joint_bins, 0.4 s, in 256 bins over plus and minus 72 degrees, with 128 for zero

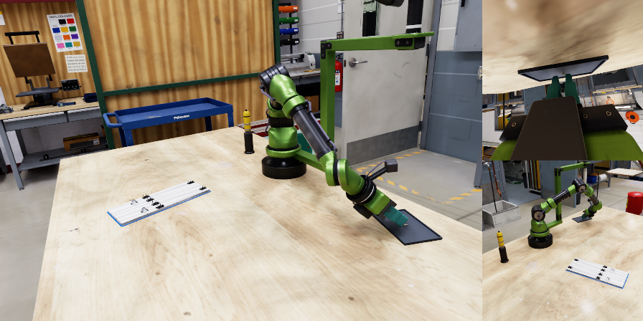R joints -53 55 30 87 16 57 49, -15 506 32, -72 20 -67, -26 -96 0, 13. Camera 621 1013 473, -38 -86 -33, -90 43 -8

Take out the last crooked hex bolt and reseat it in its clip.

139 144 140 125 135 136 110 36
